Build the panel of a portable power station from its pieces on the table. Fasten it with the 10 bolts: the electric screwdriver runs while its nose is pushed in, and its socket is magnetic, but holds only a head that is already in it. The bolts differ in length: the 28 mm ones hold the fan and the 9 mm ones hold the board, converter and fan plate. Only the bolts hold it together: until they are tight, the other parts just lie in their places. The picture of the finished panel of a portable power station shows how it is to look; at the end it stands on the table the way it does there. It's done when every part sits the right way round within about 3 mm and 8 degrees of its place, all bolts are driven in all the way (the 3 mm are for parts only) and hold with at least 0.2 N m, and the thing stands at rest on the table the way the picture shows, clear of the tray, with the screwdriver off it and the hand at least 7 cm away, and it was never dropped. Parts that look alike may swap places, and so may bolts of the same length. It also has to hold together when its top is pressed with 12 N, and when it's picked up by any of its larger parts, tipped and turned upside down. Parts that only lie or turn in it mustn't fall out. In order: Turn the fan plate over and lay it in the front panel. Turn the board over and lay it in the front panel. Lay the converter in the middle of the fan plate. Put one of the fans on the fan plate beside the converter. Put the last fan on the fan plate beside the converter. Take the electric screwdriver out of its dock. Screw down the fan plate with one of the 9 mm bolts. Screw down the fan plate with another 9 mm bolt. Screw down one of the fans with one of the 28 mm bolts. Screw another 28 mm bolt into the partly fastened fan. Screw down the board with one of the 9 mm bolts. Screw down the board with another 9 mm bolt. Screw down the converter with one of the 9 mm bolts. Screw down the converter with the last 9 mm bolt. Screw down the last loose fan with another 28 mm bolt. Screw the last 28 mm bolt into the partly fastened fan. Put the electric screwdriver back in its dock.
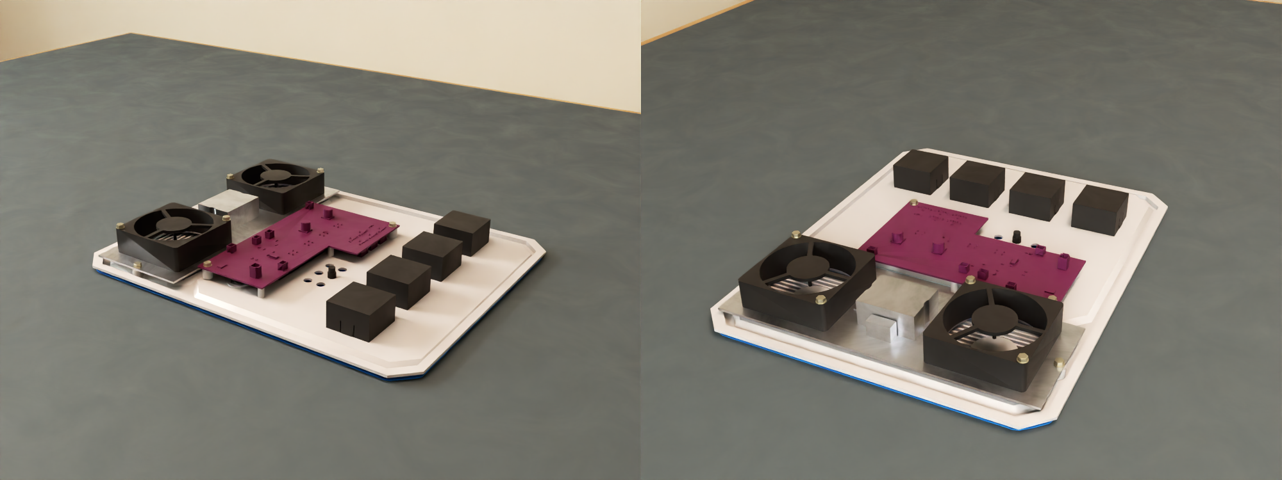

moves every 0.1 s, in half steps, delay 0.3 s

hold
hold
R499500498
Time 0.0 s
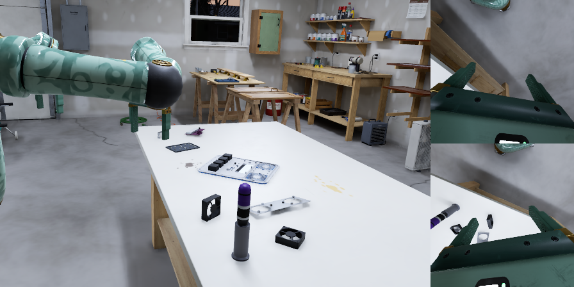C516 R457568494499600499417500556110e475523425 L357568562500600499417500556110e286524553

hold
L499498498
L499498498
hold
R500498500
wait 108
R499498498 L499498498
L499496498
Re507510503 Le500510507
R500498500e509516506
R500498500
Re509512506 Le502510511
Re510516508 Le503514512
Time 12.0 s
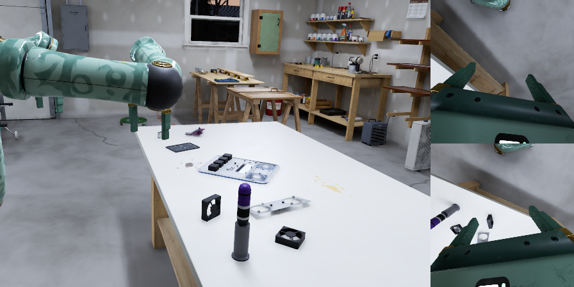C516 R457568494499600500417500556110e476523425 L357568561500600499417500556110e286524553

Re512518507 Le503518515
Re510512508 L501498502
R500500500
Re506510505 L499500498
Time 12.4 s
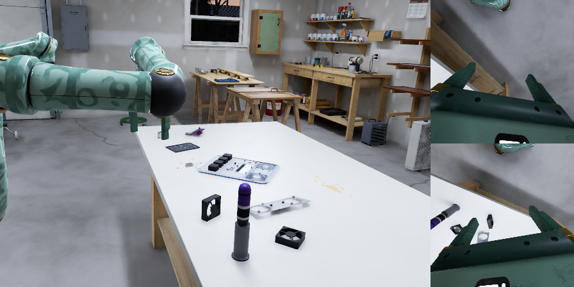C516 R457567494499600500417500556110e477527426 L357567561500600499417500556110e286528555

hold
R500504500
hold
hold
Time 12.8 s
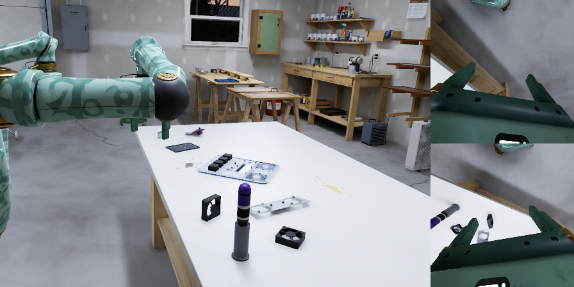C516 R457567494499600500417500556110e479529427 L357567562500600500417500556110e287530557

hold
hold
hold
R499498498
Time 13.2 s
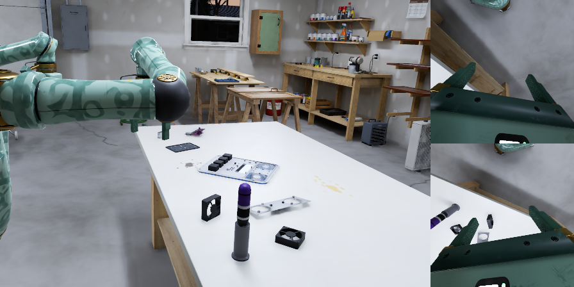C516 R457568494499600500417500556110e479530427 L357567561500600499417500556110e287531557

hold
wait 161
B502500500
B504500499
B506501499
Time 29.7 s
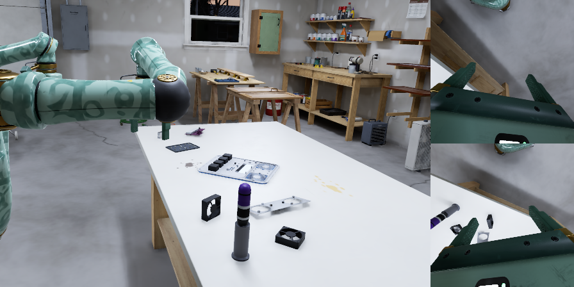C516 R457568494499600499417500556110e479530427 L357568562500600499417500556110e287531557

B509501499
B511501499
B513501498
B515501497
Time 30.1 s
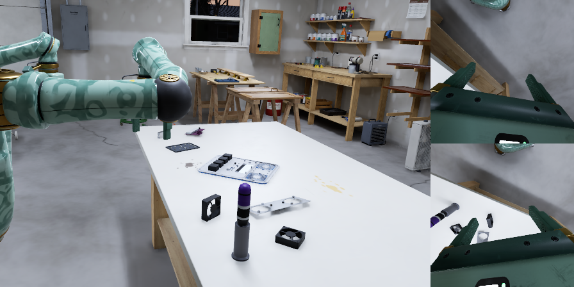C516 R458568495499600500417500556110e480530428 L358568563500600499417500556110e288531558

B517501497
B519502498
B521502497
B523502497
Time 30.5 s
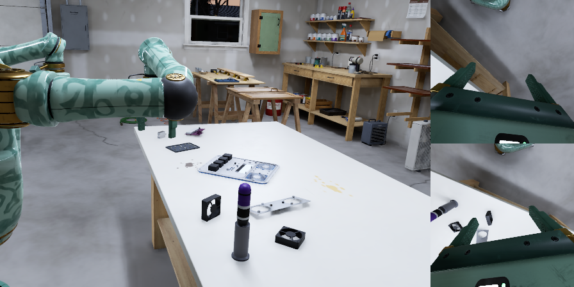C516 R461568499499600500417500556110e482530432 L361568568500600499417500556110e291531564

B524502497
B524502496
B525502496
B526502496
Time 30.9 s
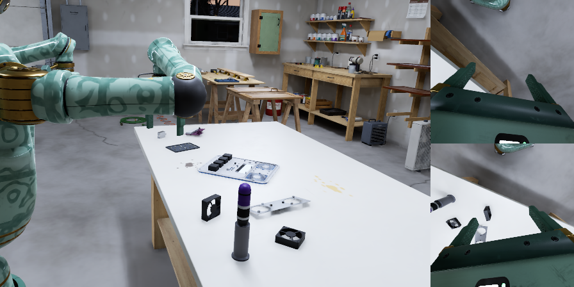C516 R467568507499600500418500557110e487530439 L368568576500600499418500557110e297531572

B527502496
B527502496
B526502497
B526502497
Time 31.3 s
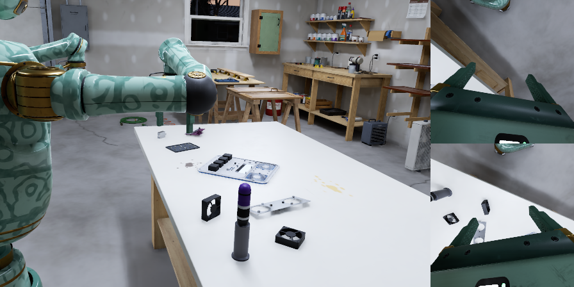C516 R473568516499600500419500558110e492530447 L375568586500600499419500558110e304531582

B525502496
B524502496
B524502497
B522502497
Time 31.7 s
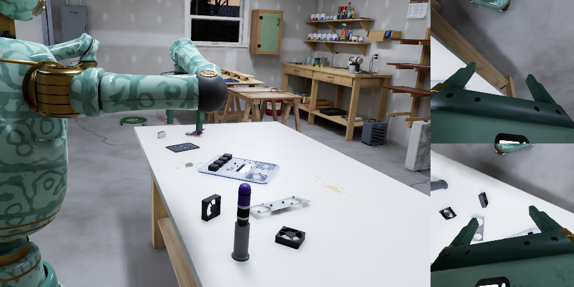C516 R480568524499600500419500559110e498530455 L382568595500600499419500559110e311531592

B521502497
B519501497
B517501497
B516501498
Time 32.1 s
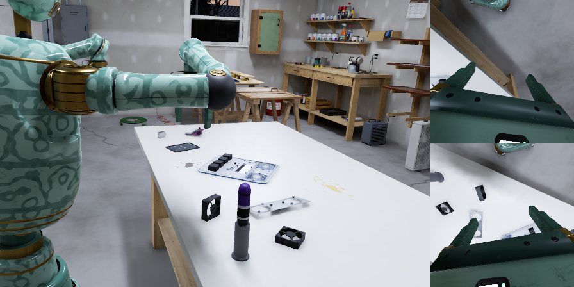C516 R486568532499600499420500560110e503530462 L389568604500600499420500560110e318531602

B514501498
B511501498
B509501499
B507501499
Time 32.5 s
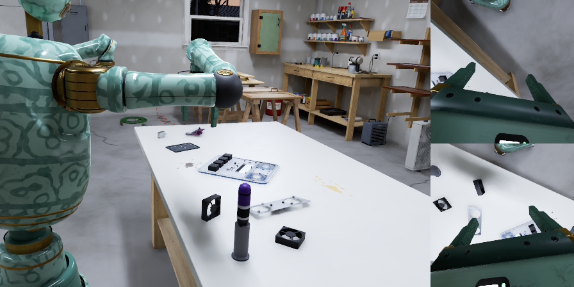C516 R490568537499600500420500560110e508530468 L394568610500600499420500560110e323531608

hold
B502500500
hold
B503500500
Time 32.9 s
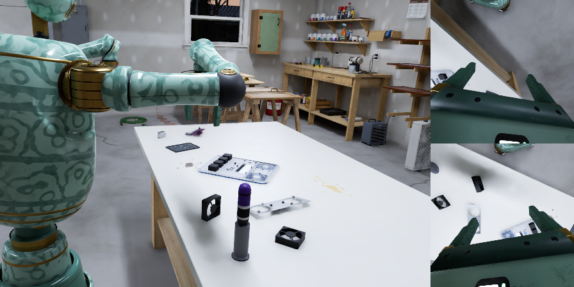C516 R492568539499600499421500561110e510530471 L396568613500600499421500561110e326531612

B506501499
B509502498
B511502498
B513502498
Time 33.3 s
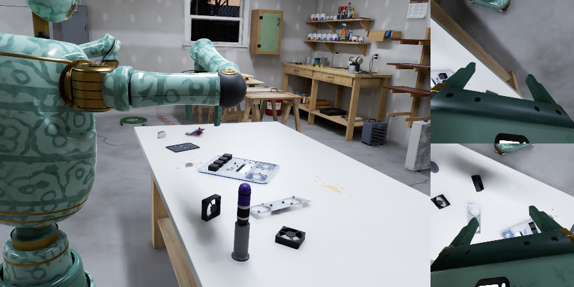C516 R492567540499600500421500561110e510530471 L397568613500600499420500561110e327531613

B515502498
B517502498
B519503497
B520503497
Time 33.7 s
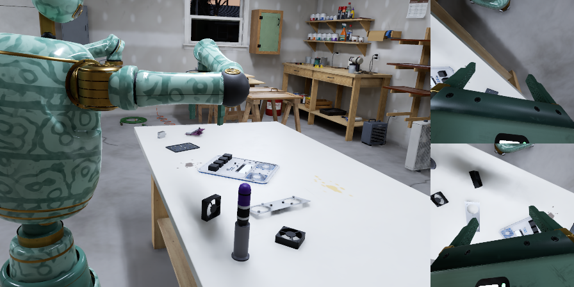C516 R495568544499600500421500561110e512530475 L400568618500600499421500561110e329531617

B522503497
B524503496
B524504496
B525504496
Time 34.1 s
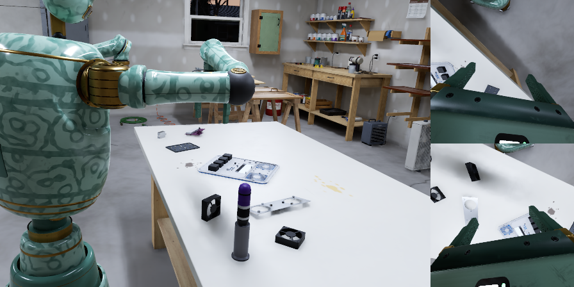C516 R500568550499600499421500562110e516530481 L405568625500600499421500562110e334531625

B526504496
B526504496
B526504496
B527504496
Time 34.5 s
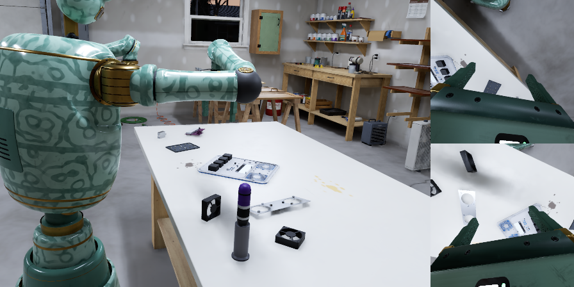C516 R506568558499600500422500563110e521530488 L412568634500600499422500563110e341531634

B526503496
B525503497
B525504497
B524504496
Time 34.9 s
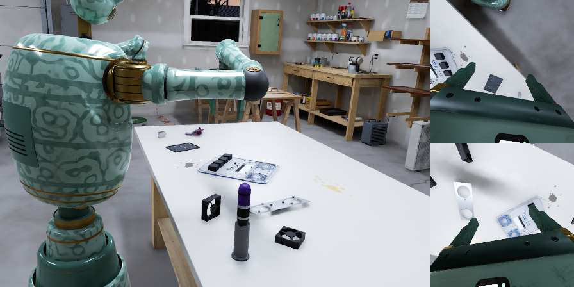C516 R513568567499600500423500564110e527530497 L420568644500600499423500564110e349531645

B522503496
B520503497
B519503497
B517502498
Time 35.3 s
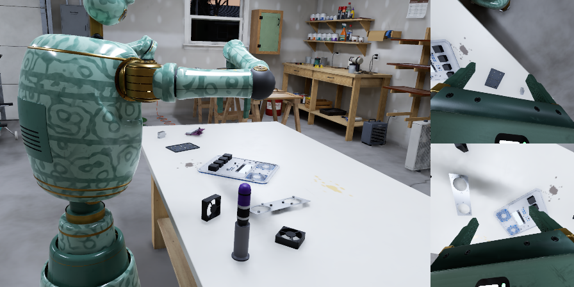C516 R519568575499600499424500565110e533530504 L427568653500600499424500565110e356531655

B515502498
B513502498
B511502498
B508501499
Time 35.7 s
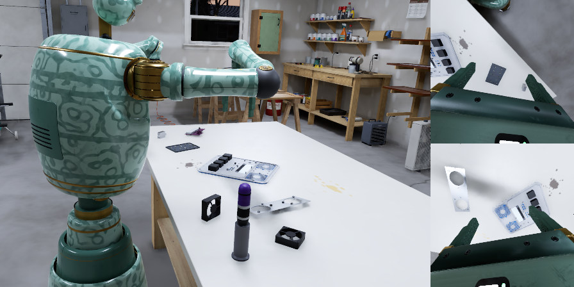C516 R523568580499600500424500565110e537530510 L432568658500600499424500565110e361531662

B506501499
hold
hold
hold
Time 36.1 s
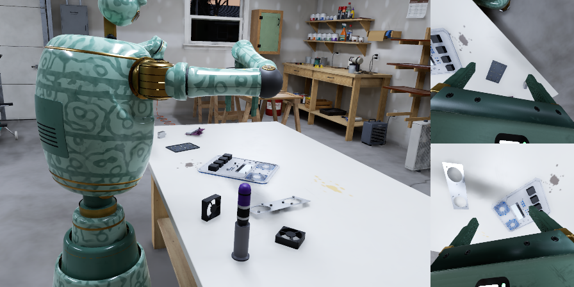C516 R526568583499600499424500566110e539530514 L435568663500600499424500565110e365531666

hold
hold
hold
hold
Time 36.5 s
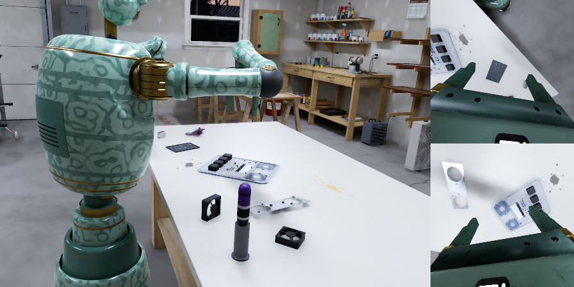C516 R526568584499600500425500566110e540530514 L435568663500600499424500566110e365531667

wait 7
R499500498500500500480
R504504495500496500500
R508510487501490502500
R520522472501480502500
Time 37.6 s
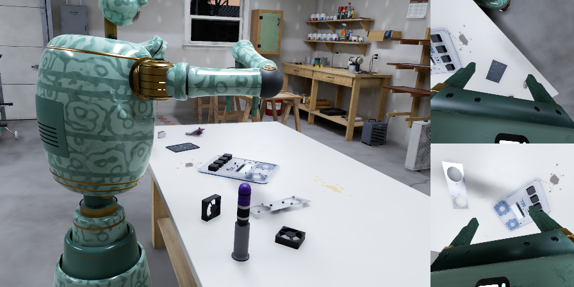C516 R526568584499600500425500566110e540530514 L435568663500600499424500566110e365531667

R528536456499470503500
R535550445499462503500
R537556441499458503500
R538558438498456501500
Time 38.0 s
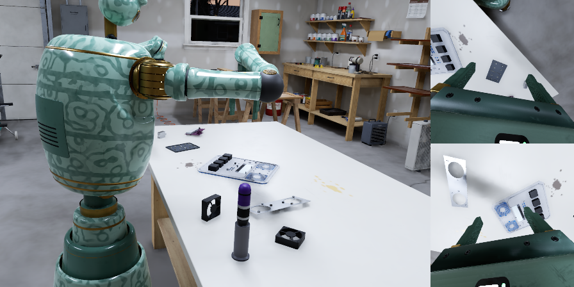C516 R529571579498600500418499557090e540532510 L435568663500600499424500566110e365531667

R539560437497454499500
R540562438496454498500
R540562441495456496500
R538564442492456496500
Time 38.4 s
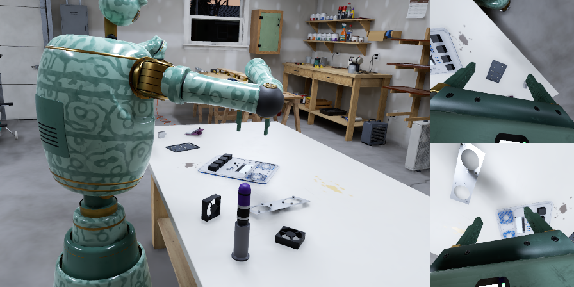C516 R536582568497600499405497532090e538541497 L435568663500600499424500566110e365531667

R537564441492456496500
R536564444491454497500
R538566442489454495500
R536564446488456493500
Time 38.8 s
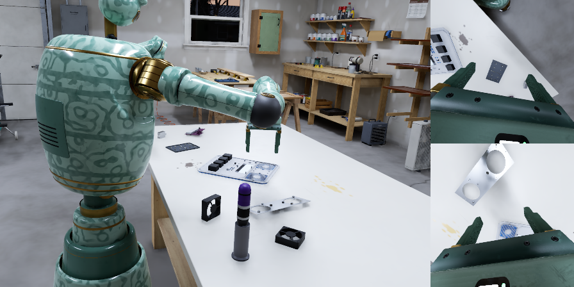C516 R545596555500600494400499499090e535545486 L435568663500600499424500566110e365531667

R531560450488460496500
R523548460489468498500
R515532473493478497500
R507516485496490498500
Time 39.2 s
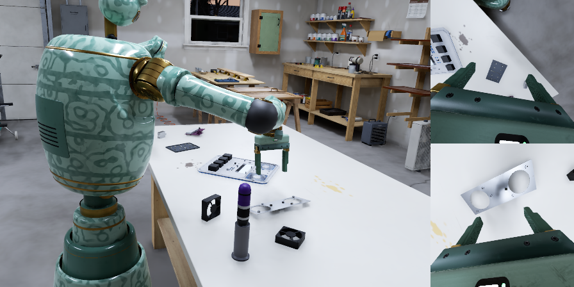C516 R554612542506599486407501462090e532548480 L435568663500600499424500566110e365531667

R503504493499496498500
hold
hold
hold
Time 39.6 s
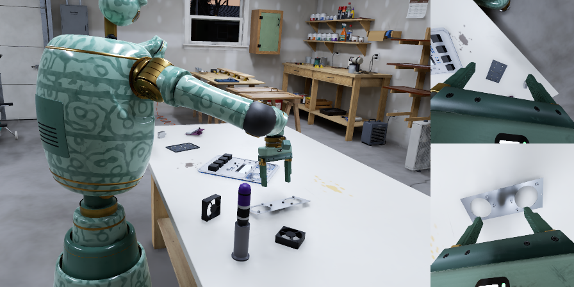C516 R557618536510598482413499450090e531549478 L435568663500600499424500566110e365531667

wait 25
R500502500
R499508498
R499516496
R502530492
R503540491
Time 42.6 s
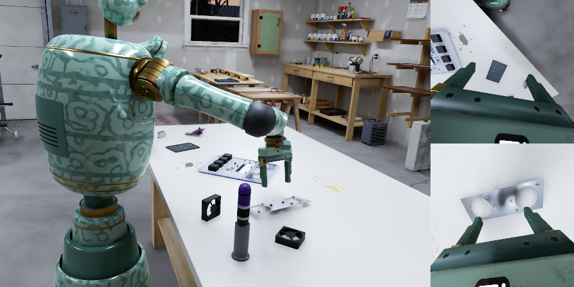C516 R557619536510598482414500450090e531549478 L435568663500600499424500566110e365531667

R505546489
R505544489
R503536491
R503526493
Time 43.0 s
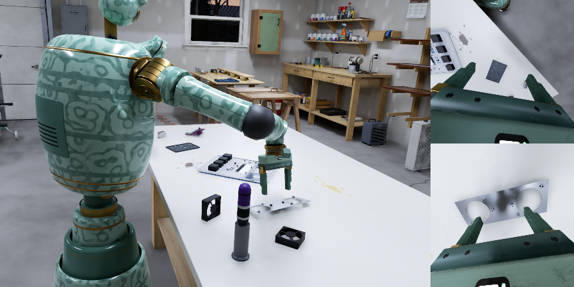C516 R557626535510598482414499450090e530551478 L435568663500600499424500566110e365531667

R501520494
R501514497
R501512497
R499510498
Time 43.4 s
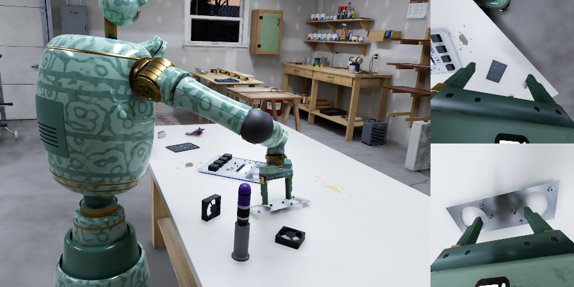C516 R558633533510598482414499450090e530554479 L435568663500600499424500566110e365531667

R499506498
R499504498
hold
hold
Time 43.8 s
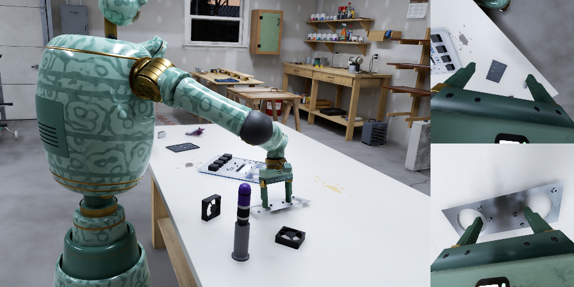C516 R558636533510598482414500449090e529556479 L435568663500600499424500566110e365531667

hold
hold
Re494512499
hold
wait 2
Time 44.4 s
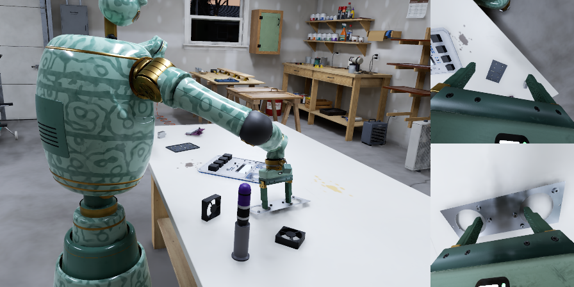C516 R558637532510598482414500449090e529556479 L435568663500600499424500566110e365531667

R500498500500500500460
R500498500500500500460
R500500500500500500490
R500500500500500500490
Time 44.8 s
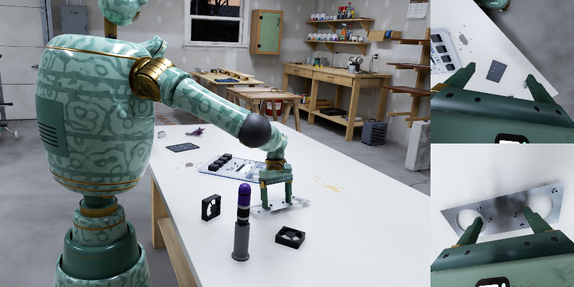C516 R558637532510598482414500449090e529557479 L435568663500600499424500566110e365531667

R500500500500500500490
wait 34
R499496498
R499490498
R500478500
R499462503
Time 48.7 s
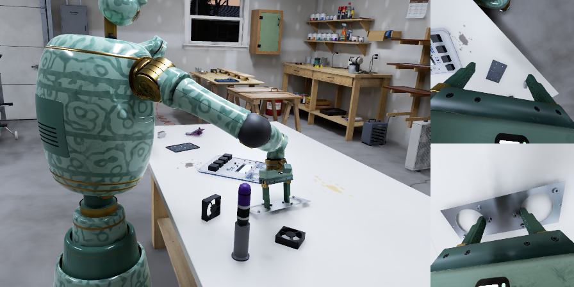C516 R558636533510598482414500449075e529557479 L435568663500600499424500566110e365531667

R495452506501502502500 L499498498
R486448515506506505500 L502496496496498498500
R475448527513510513500 L506494491488494496487
R460448547521514520500 L513490484476486493500
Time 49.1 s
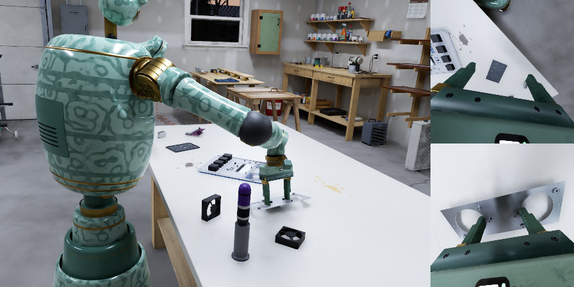C516 R558633533510598482414500450075e529555478 L435568663500600499424500566110e365531667

R447450561524518525500 L522484475463480489500
R440448568525522529500 L529480468453474488500
R438446572526524531500 L532480466448470487500
R436446573525524534500 L532484466446468488500
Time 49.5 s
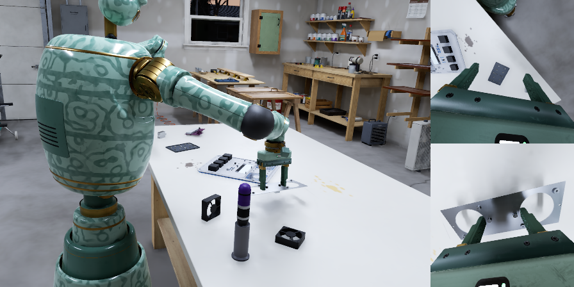C516 R553621539501600491410497456075e530551476 L437566661503599490421509561097e365531667

R434448574525524536500 L529488468446470491500
R438450576523524537500 L530490470447468493500
R438452576522524539500 L531494471448468495500
R437452575520524540500 L530498472446466496500
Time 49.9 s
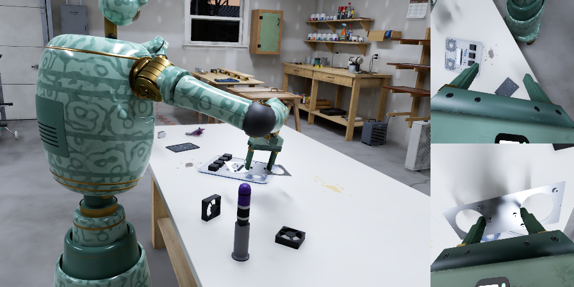C516 R540610554480597511406484470075e531550478 L444563654517588457413534535097e365533667

R435452576517524539500 L529504475444466497500
R435452578515522540500 L530508477444466500500e485560489
R435454578515520543500 L531514479445466501500e484572484
R435456576512520545500 L531518479445466501500
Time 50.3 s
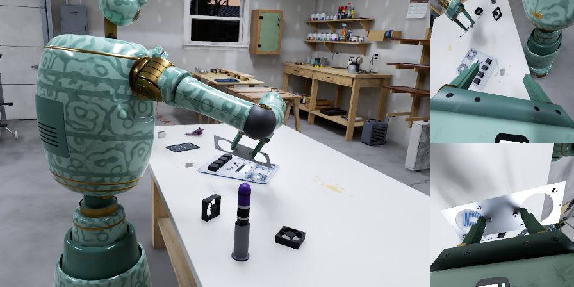C516 R527599570458585531409462482075e532553482 L450561648534565431410543497097e364540666

R434456574510520546500 L530520477445466501500e478566474
R434454577508520548500 L528522481446466503500e479570469
R435456576507518549500 L528526484451468502500e482574464
R435458578506516552500 L529526485455470504500e487576460
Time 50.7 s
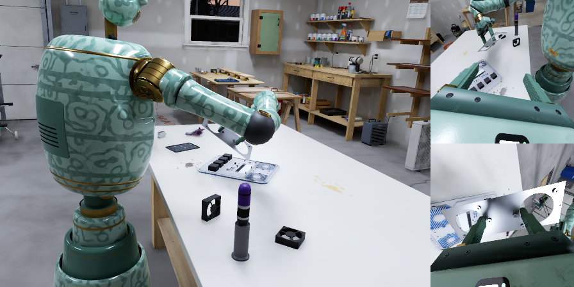C516 R515591584442569545421440490075e532559489 L457564644550538422414535462097e360554663

R435460578505516553500 L529522482463476503500e497568461
R434464574502514552500 L531514479475484503500e509554467
R436466570499512552500 L531508474487492502500e518542473
R443468568498510550500 L528504474496496501500e524534479
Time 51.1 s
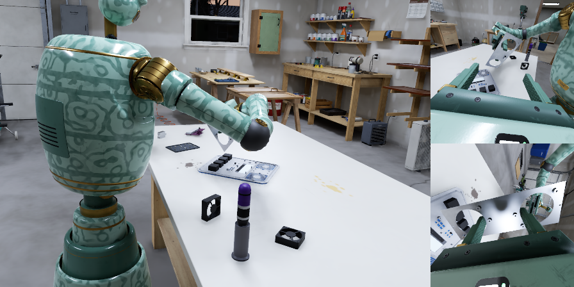C516 R500580603428539557449414496075e530567499 L464570640570507429429509431097e357569656

R453472559499508542500 L524500479
R468480541499506530500 L516498484
R483488524500504517500 L508498490
R492494510500502507500
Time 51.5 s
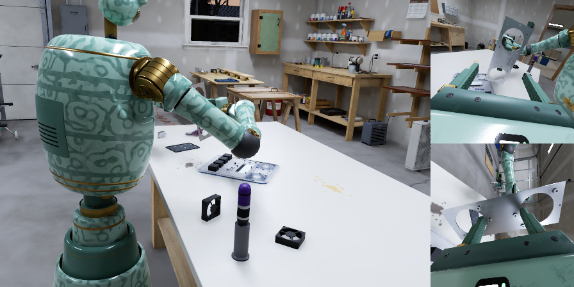C516 R487573618423511563485401499074e525577511 L470572635575500434434499425097e360579650

L501498497
hold
R500500500
hold
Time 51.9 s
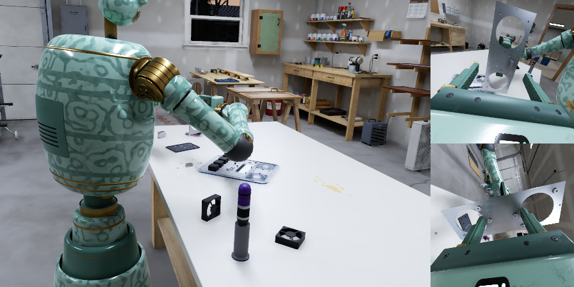C516 R482570624424500565499400500075e521581517 L473572632576500434434499424097e362580649

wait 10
L504500495
L512500489499500498500
L521498481
L528500474501498497500
L528500474
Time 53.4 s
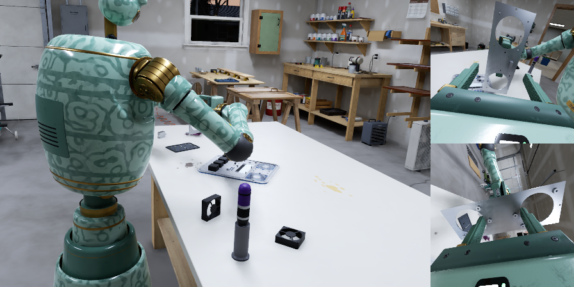C516 R482570624424500565499400500075e521581517 L473572632576500434434499424097e362580649

L523498477
L518498483
L513500487
L510500490
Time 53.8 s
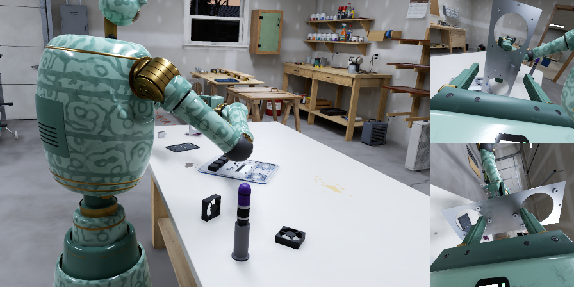C516 R482570624424500565499400500075e521581517 L478572628576498435435500424097e367582648

L509498492
L505498494
L504498495
hold
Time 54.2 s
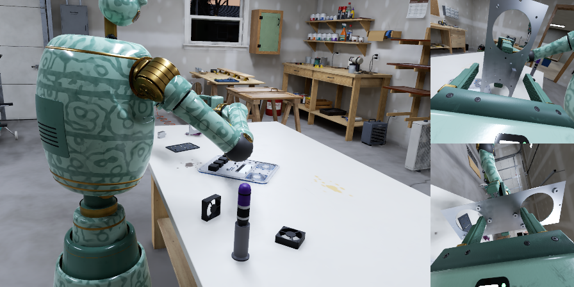C516 R482570624424500565499400500075e521581517 L482572624576498435435500424097e370583647

hold
hold
hold
hold
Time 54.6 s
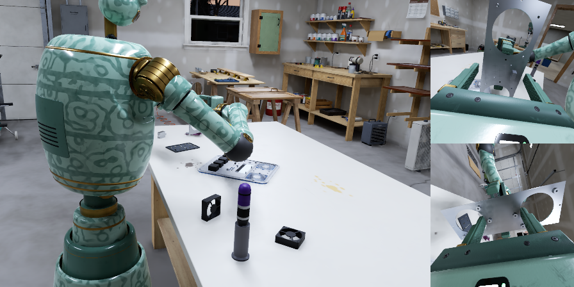C516 R482570624424500565499400500075e521581517 L483572623576499435435500424097e371583647

L499500498500500500460
L499500498500500500460
L499500498500500500460
L499500498500500500490
L500500500500500500490
L500498500500500500490
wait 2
